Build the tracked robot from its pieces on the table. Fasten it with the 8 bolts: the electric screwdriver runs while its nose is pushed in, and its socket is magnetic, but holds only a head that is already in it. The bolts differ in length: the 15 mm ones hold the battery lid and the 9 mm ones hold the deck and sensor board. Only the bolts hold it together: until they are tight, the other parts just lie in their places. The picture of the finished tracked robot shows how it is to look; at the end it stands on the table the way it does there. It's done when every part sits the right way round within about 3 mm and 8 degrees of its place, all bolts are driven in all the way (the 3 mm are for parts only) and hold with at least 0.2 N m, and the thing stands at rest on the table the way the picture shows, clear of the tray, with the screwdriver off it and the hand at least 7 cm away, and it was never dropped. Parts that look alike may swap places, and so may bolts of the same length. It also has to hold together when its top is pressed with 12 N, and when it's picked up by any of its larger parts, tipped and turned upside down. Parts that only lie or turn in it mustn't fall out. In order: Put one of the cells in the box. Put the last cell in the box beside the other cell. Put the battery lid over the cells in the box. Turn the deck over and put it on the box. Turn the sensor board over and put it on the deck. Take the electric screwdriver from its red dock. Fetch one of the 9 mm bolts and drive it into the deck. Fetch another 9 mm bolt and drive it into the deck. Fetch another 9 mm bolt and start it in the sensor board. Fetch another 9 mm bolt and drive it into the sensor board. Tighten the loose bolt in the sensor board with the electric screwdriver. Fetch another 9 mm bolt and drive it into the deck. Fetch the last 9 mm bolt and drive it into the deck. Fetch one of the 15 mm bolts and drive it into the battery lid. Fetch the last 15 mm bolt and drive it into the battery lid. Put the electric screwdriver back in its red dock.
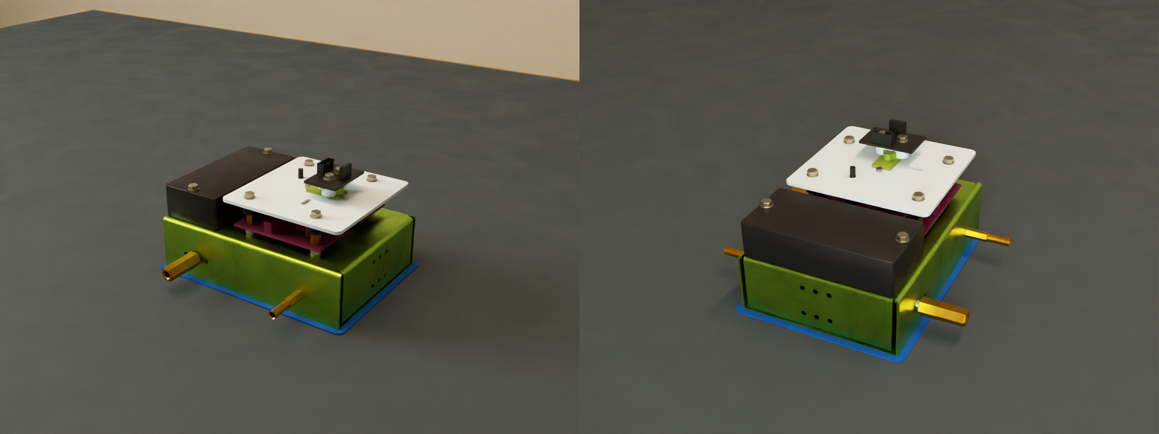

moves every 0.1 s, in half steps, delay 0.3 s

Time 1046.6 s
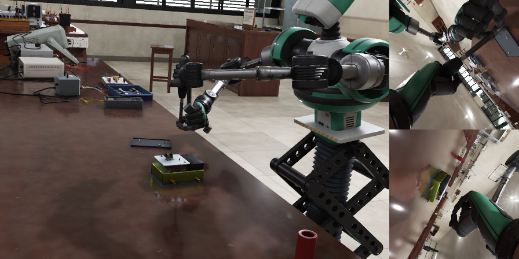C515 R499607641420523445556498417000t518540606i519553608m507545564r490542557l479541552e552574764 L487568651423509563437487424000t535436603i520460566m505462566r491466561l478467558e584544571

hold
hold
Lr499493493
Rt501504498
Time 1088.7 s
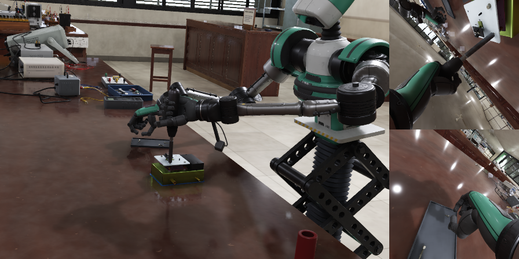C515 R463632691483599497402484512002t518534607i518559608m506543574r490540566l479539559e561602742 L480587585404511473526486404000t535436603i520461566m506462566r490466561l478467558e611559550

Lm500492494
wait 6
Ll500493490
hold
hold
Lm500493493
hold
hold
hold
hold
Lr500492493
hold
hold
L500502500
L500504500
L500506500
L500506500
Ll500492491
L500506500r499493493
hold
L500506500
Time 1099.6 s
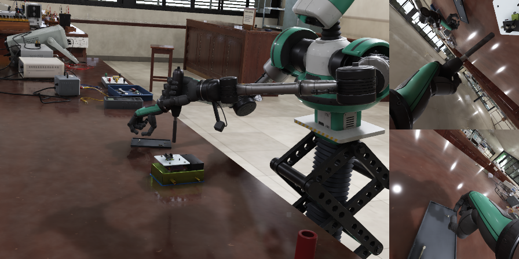C515 R463632691483599497402484512002t518534607i518559608m506543574r490540566l479539559e561602742 L482574598401510489510486401000t535436603i520461566m506462566r491466561l478467559e608547550

L505486585499534499500r499492494
L507486587500532497500
L509488587501532499500l500493490
L510488584500532500500m499493493
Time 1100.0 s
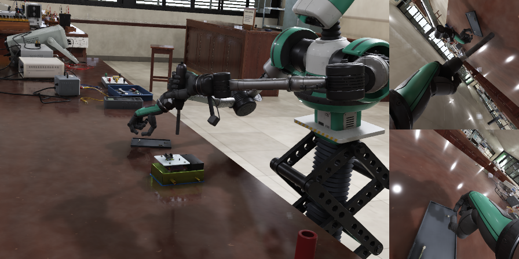C515 R463632691483599497402484512002t518534607i518559608m506543574r490540566l479539559e561602742 L483572618401510513486486402000t535436603i520461566m506462566r491466561l478467559e601546554

L507488578500530500500
L505490564499524499500
L504494545500516497500
L505496526500510497500r499493493
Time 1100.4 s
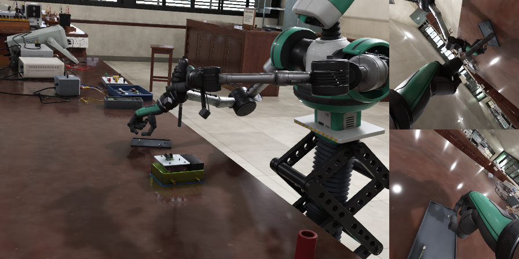C515 R463632691483599497402484512002t518534607i518559608m506543574r490540566l479539559e561602742 L485570637407510536463486408000t535436603i520461566m505462566r491466562l478467559e593545561

L504496510500504500500
hold
L500498500
hold
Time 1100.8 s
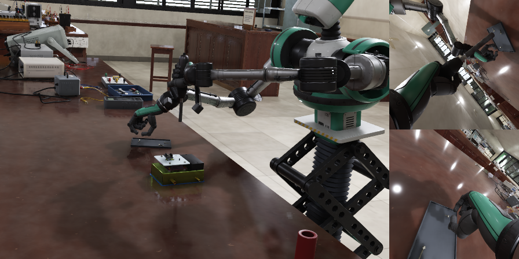C515 R463632691483599497402484512002t518534607i518559608m506543574r490540566l479539559e561602742 L486568648413511548451486414000t535436603i520461566m505462566r490466562l478468559e588545566

hold
L501498499499500499500m500492494
hold
hold
hold
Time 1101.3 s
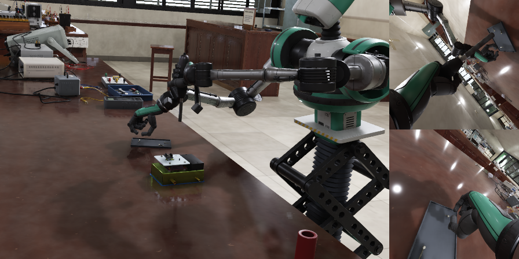C515 R463632691483599497402484512002t518534607i518559608m506543574r490540566l479539559e561602742 L485568648413510548451486414000t535436603i520461566m505462566r490466562l478468559e588545566

hold
hold
hold
hold
Li501494493
L501498501
hold
hold
hold
hold
Lm500493493
hold
Li500494492
hold
Ll501492490
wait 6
Ll500493490
hold
Lm500492494
hold
hold
hold
R500502497500498500500
R500506494500496500500
R500506492500494500500
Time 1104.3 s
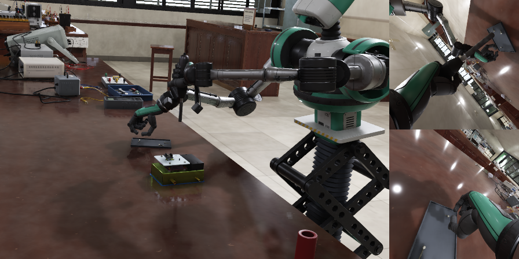C515 R463632691483599497402484512002t518534607i518559608m506543574r490540566l479539559e561602742 L486568648413510548451486414000t535436603i520461566m506462566r490466562l478467559e588545566

R500506492499494499500
R499508493
R500510494500496500500
R500508497
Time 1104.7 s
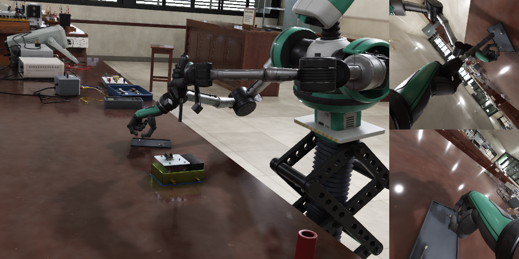C515 R462633689484599496402484509002t518534607i518559608m506543574r490540566l479539559e561602742 L486568648413510548451486414000t535436603i520461566m506462566r490466562l478467559e588545566

R501508499500498500500
R501508499
R501510499
R500510500
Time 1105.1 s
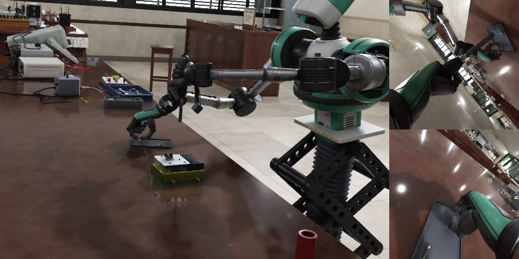C515 R462635688484599496401485507002t518534607i518559608m506543574r490540566l479539559e561602741 L486568648413510548451486414000t535436603i520461566m506462566r490466562l478467559e588545566

R500510500
R501510501 Lr500493492
R501498501
hold
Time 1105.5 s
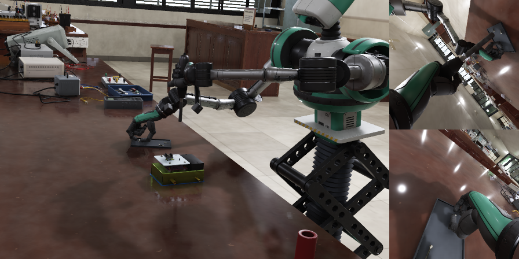C515 R462637688484599495401485507002t518535606i518559608m506543574r490540566l479539559e562602741 L486568648413510548451486414000t535436603i520461566m506462566r490466562l478467559e588545566

hold
Lr499493493
hold
Lm499493493
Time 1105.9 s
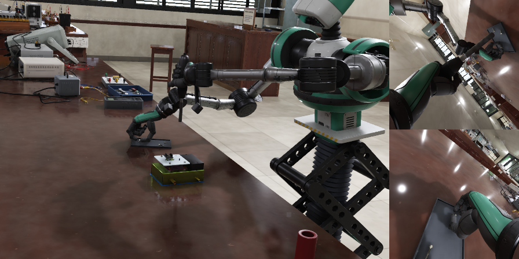C515 R462637688485599495401485507002t518535606i518559608m506543574r490540566l479539559e562602741 L486568648413510548451486414000t535436603i520461566m506462566r491466561l478468559e588545566

hold
Rt500501499i500499499
R501500499t500503498i500497498m500500498r500500498l500501499
R503502500m500500497r500500497l500500497
Rt500502499i500498499m500500497r500500497
R500502500i500499500m500500497r500500497l500500497
R500502500m500500497r500500497
R500502500i500499500m500500497l500501498 Lm500492494
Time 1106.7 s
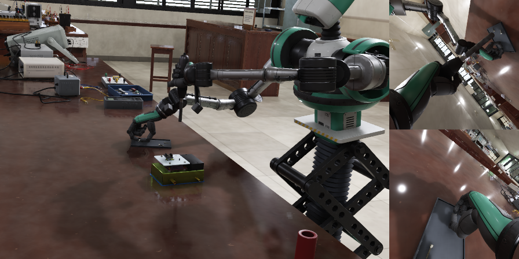C515 R463637688485599495401485507000t518537605i519557606m506543572r490540564l479539558e562603741 L486568648413510548451486414000t535436603i520461566m505462566r491466561l478468559e588545566

Rt500501500i500499500m500500497r500501498
R503502500500500497500t500501501i500499500m500501498l500501499
R504502502500500494500i500499500l500501499
R507502502499500490500t500498502i500501501m500501505r500500504l500500503 Lr499492494
R507502502500500489500t500496503m500500505
R507500502500500489500
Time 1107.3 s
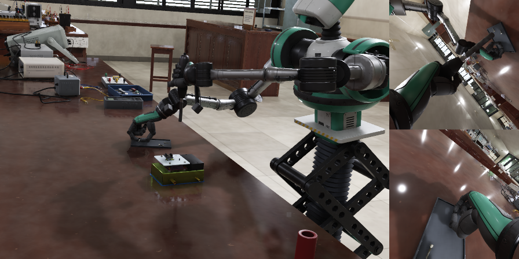C515 R463638688485599495401486507000t518539604i519556606m507543567r490541560l478540554e562603741 L486568648413510548451486414000t535436603i520461566m505462566r491466561l478468559e588545566

R507502502499500490500t499495503i499501501m500500502r500500502l500500502
R506502500499500493500t499496503m500500502r500500502
R503502500500500494500t499496503r500499502l501499502
Rm500500502
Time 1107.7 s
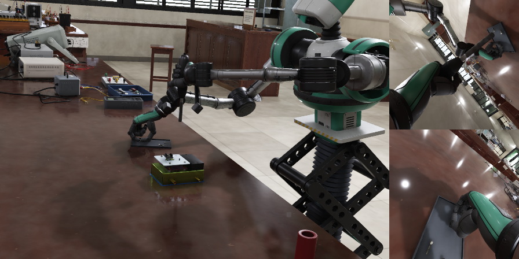C515 R464638688493600495400493507000t518539605i519557607m507544571r490541564l478540557e560602740 L486568648413510548451486414000t535436603i520461566m505462566r491466562l478468559e588545566

hold
Rt500504501i501495500
Rt500504500 Lr498493493
R501502501i501495500
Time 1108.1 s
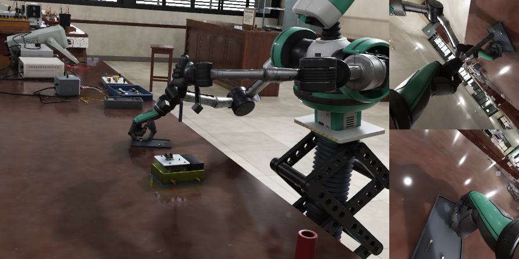C515 R465638689497600495400497507000t517537606i518557608m507544574r490540566l479539559e560601740 L486568648413510548451486414000t535436603i520461566m505462566r491466562l478468559e588545566

Rt500503500i500497500
Rt500501499i500498499m500500499r500500499l500500499 Ll500492491
Rt500502498i500498498m500500497r500500497l500500498
Rl500500497 Lr499493493
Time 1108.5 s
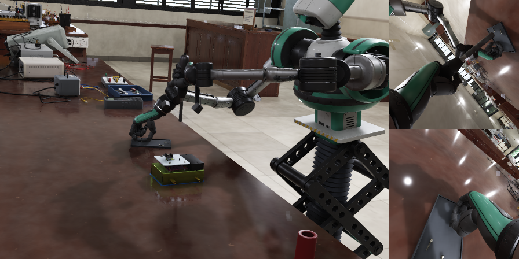C515 R465637689497600495400497507000t517540607i519553608m507544574r490540566l479539560e560601740 L486568648413510548451486414000t535436603i520461566m505462566r490466562l478468559e588545566

Rm500500497r500500497
Rm500500497r500500497l500500498 Lr500493493
Rm500500497l500501498 Ll500493490
Rm500500497r500501498 Lm500493493
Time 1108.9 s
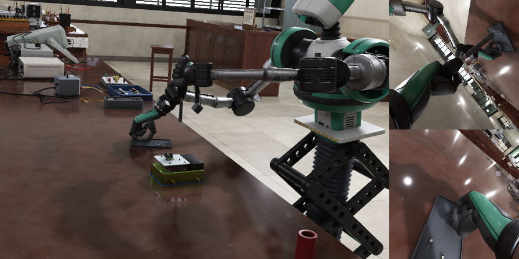C515 R465638689497600495400497507000t517540606i519553607m507544572r490540564l479539558e560601740 L486568648413510548451486414000t535436603i520461566m505462566r490466562l478467559e588545566

R500500500m500500497l500501498
R500496500
R500490500t500501499r499501499 Li501494493
R500484500
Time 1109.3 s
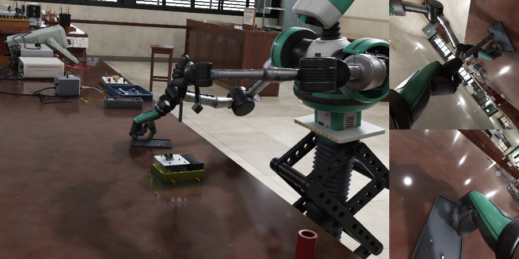C515 R465638689497600495400497507000t517540606i519553607m507544567r490541560l479540555e560601740 L486568648413510548451486414000t535436603i520461566m505462566r491466562l478467559e588545566

R501480501m500500501
R501480501l500500501
R499482501
R499488501
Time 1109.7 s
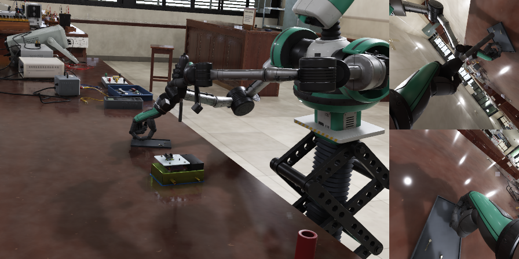C515 R465636689497600495400497507000t517540606i519553607m507544566r490541560l479540554e559601740 L485568648413510548451486414000t535436603i521461566m506462566r491466562l478467559e588545566

hold
hold
hold
hold
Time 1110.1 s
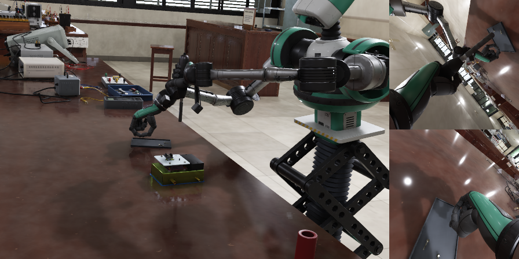C515 R465633689497600495400497507000t517540605i519553607m507544567r490541560l478540554e559600740 L486568648413510548451486414000t535436603i521461566m506462566r491466562l478467559e588545566

hold
Rt501501500
hold
Li500494492m500492494
Lr499493493
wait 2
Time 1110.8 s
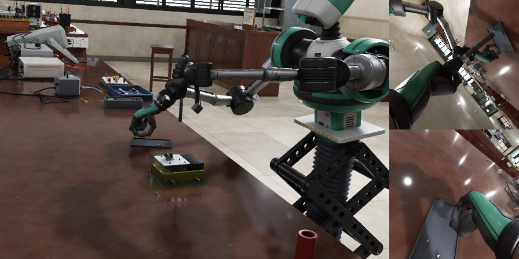C515 R465633689497600495400497507000t518540606i519553607m507544567r490541560l478540554e559600740 L486568648413510548451486414000t535436603i520461566m506462566r491466562l478467559e588545566

hold
hold
hold
hold
Ll501493490
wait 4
Rt499502499
hold
Lm499493493
hold
hold
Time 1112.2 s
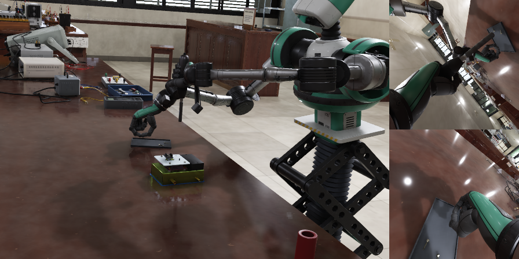C515 R465633689497600495400497507000t518540606i519553607m507544567r490541560l478540554e559600740 L486568648413510548451486414000t535436603i520461566m506462566r491466562l478467559e588545566

Ll499491489
hold
R501494499t500501500
R501480499r500500501
R504466499500498503500m499500501
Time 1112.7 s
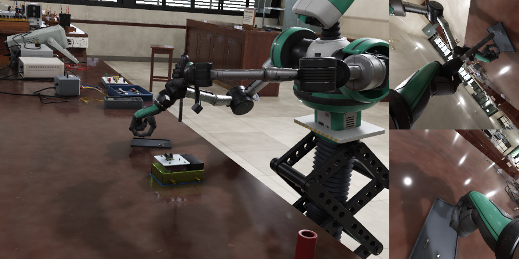C515 R465633689497600495400497507000t517540606i519553607m507544567r490541560l478540554e559600740 L486568648413510548451486414000t535436603i520461566m505462566r491466561l478467559e588545566

R516462499503494506500
R530466497507490510500l501500501 Lm500492494
R544476495511484515500i500499499m500500501r500500501
R554486494513480517500
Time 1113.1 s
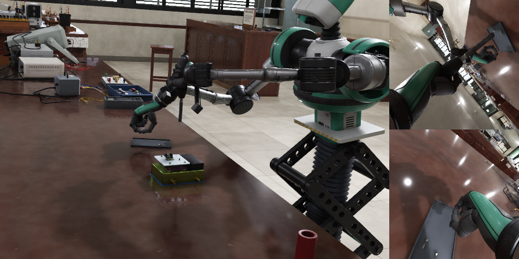C515 R465628689495600495400496506000t517540606i519553607m506544568r490541560l478540555e558600741 L485568648413510548451486414000t535436603i520461566m505462566r491466561l478467558e588545566

R557492491513478520500m500500501
R554492491513478520500m500500501
R550492489513480517500 Ll500491489
R546492488513480517500
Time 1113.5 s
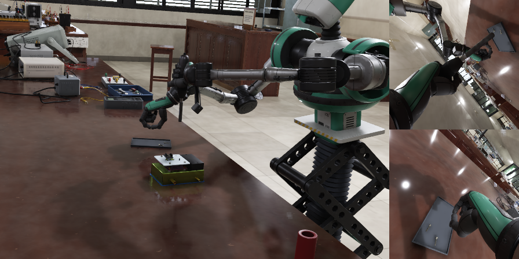C515 R476624687482598503402482490000t517540606i519553607m506544569r490541561l479540556e565601750 L486568648413510548451486414000t535436603i520461566m505462566r491466561l478467559e588545566

R542494486512478519500
R539496486515478519500l500499501
R537494484515478519500
R533494483513478517500
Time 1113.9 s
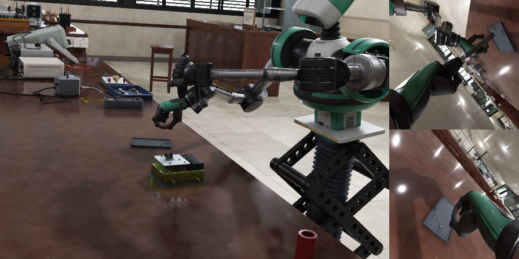C515 R484622686469595508407472476000t517540606i519553607m506543569r490541561l479540556e570600755 L486568648413510548451486414000t535436603i520461566m505462566r491466561l478467558e588545566

R530496483513478517500e509484524
R528496483513478517500m500500501
R526494481513478517500
R525494480513478517500
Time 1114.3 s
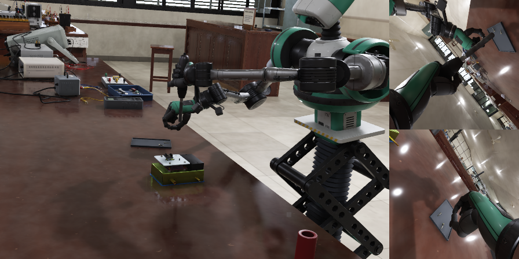C515 R491621682453588512419463456000t517540606i519553607m506543569r490541562l479539556e574598762 L486568648413510548451486414000t535436603i520461566m505462566r491466561l478467558e588545566

R523494481515478519500 Lm500493493
R523494481515476519500
R523494481513476517500
R523494481513478517500
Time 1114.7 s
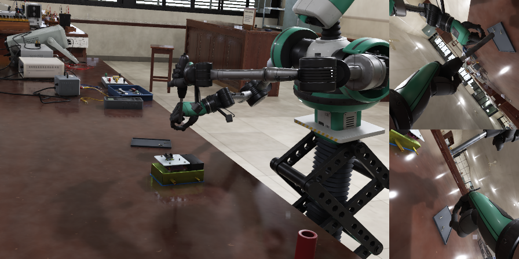C515 R496620678442580512431459441000t517540606i519553607m506543570r490541562l479539556e575596765 L486568648413510548451486414000t535436603i520461566m505462566r491466561l478467558e588545566

R521494481513478517500
R519494480513476517500
R521494481513476517500
R521494481513478517500
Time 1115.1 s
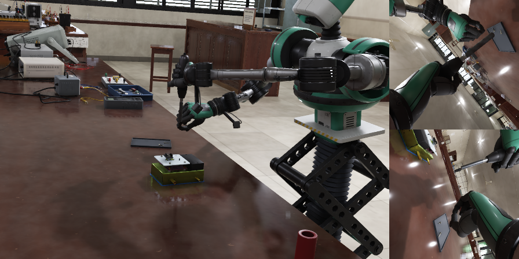C515 R500618673428569509450458425000t517540606i519553607m506543570r490541562l479539556e576593768 L486568648413510548451486414000t535436603i520461566m505462566r491466561l478467558e588544566

R519492482513478517500 Lm500492494
R518492481512476516500
R518492481512476516500
R518492481512476516500
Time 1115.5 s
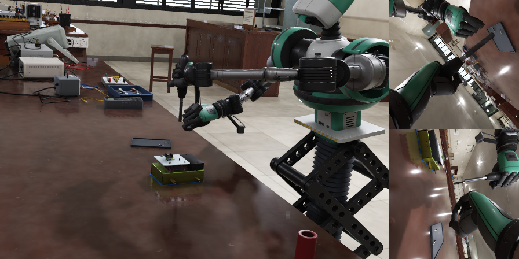C515 R504616669419559503469461413000t517540606i519553607m506543570r490541562l479539556e576591770 L486568648413510548451486414000t535436603i520461566m506462566r491466561l478467558e588544566

R516492479513476517500
R515492478513476517500
R512494478512474516500 Li500494493
R511494479512474516500
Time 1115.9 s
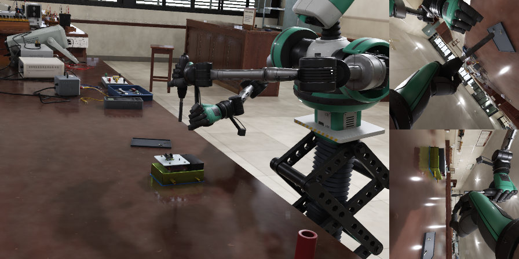C515 R507615665414550494487466407000t517540606i519553607m506543570r490541562l479539556e575588772 L486568648413510548451486414000t535436603i520461566m506462566r491466561l478467558e588544566

R508494479512476516500
R505494476512476516500
R501492475511474515500
R498494472511474515500
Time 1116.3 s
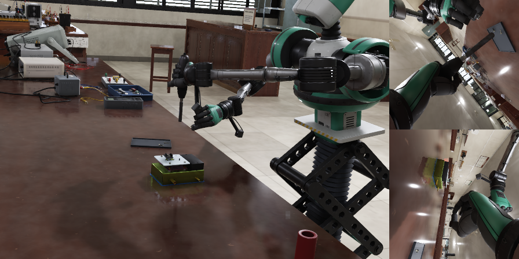C515 R509613660410540482508475404000t517540606i519553607m506543570r490541562l479539556e573586773 L486568648413510548451486414000t535436603i520461566m506462566r491466561l478467558e588544566

R491492470511474515500
R486492467509474516500
R482490465509472516500
R479492465509474513500
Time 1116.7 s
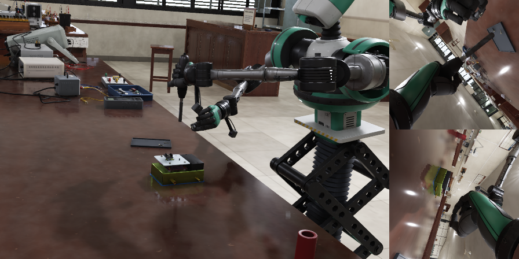C515 R509611653411531467530486406000t517540606i519553607m506543570r490541562l479539556e567583771 L486568648413510548451486414000t535436603i520461566m506462566r491466561l478467558e588544566

R474490469507480510500
R471490472504484507500t501500500
R471490478
R475490485501498501500
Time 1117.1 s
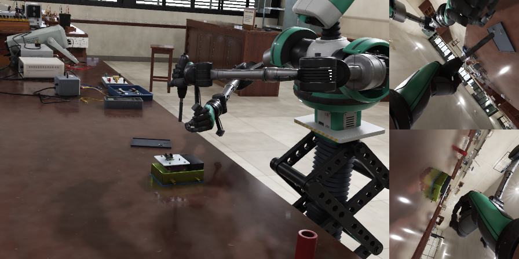C515 R505610646414525455546496411000t517540606i519553607m506543570r490541562l479539556e561580768 L486568648413510548451486414000t535436603i520461566m506462566r491466561l478467558e588544566

R488492492
R496496498i500499500 Li501494492l499491490
hold
hold
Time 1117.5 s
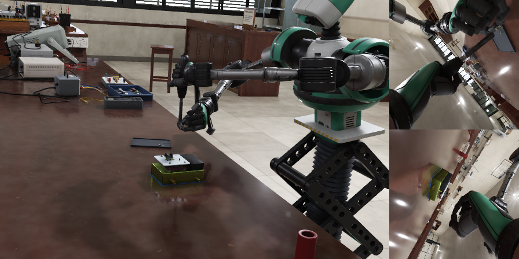C515 R499608641416523451550498414000t518540606i519553607m506543570r490541562l479539556e554577764 L485568648413510548451486414000t535436603i520461566m506462566r491466561l478467558e588544566

Ll500491490
hold
hold
hold
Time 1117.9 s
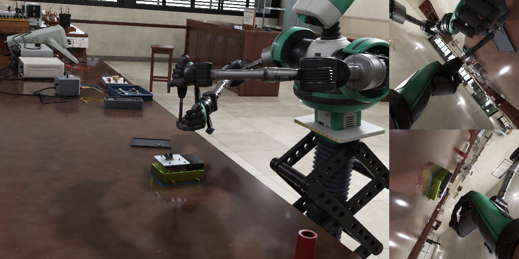C515 R499608641416523451550498414000t518540606i519553607m506543570r490541562l479539556e554577763 L486568648413510548451486414000t535436603i520461566m506462566r491466561l478467559e588544566

Rt499501500
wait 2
Ri500498499 Lm499493493
hold
Li500494492
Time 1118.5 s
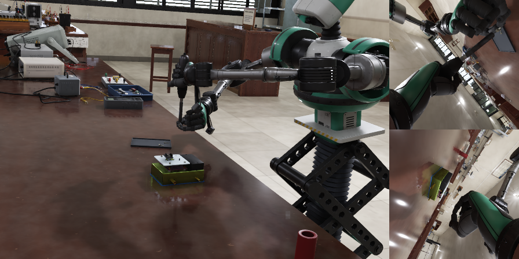C515 R499608641416523451550498414000t517540606i519553608m506543570r490541562l479539556e554577763 L486568648413510548451486414000t535436603i520461566m506462566r491466561l478467559e588544566

hold
hold
Ll501492490
hold
hold
hold
Ll500493490
Lm500492494
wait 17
Lm500493493
R501498499500504500500t501503498i501497498m500500499l500501499
R501498499500512500500i501496498m500500498r500500498l500501498 Ll500493490
R503500500500518500500t501504498m500500497r500501497
R503500500500522500500m500500497l500501498
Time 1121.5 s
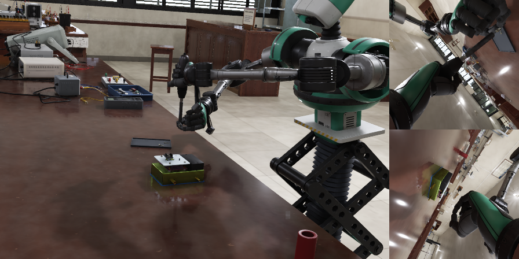C515 R499608641416523451550498413000t517540606i519553608m506543570r490541562l479539556e554577763 L486568648413510548451486414000t535436603i520461566m505462566r491466561l478467559e588544566

R501498499500524500500m500500497r500501498l500501498
R501498499500524500500m500501498r500500498l500501498 Lr499492494
R501500499500524500500m500501498e496516484
R501500499500520500500r500500499
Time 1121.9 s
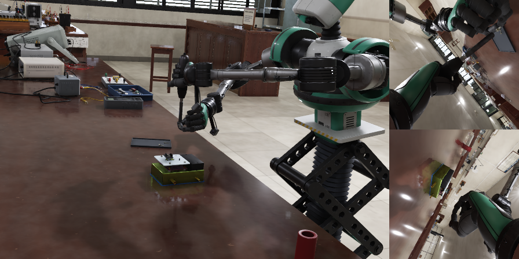C515 R499608642411523461540498408000t518540606i519553608m506543567r490542559l478541554e554579762 L486568648413510548451486414000t535436603i520461566m505462566r491466561l478468559e588544566

R500498500501514501500
hold
R501500499500502500500 Lm500492494
Lr499493493
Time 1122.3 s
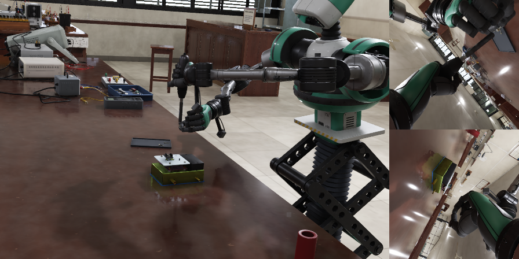C515 R498608642406524477523498403000t518540606i519553608m506544564r490542557l478542552e554583758 L486568648413510548451486414000t535436603i520461566m505462566r490466562l478468559e588545566

hold
hold
hold
hold
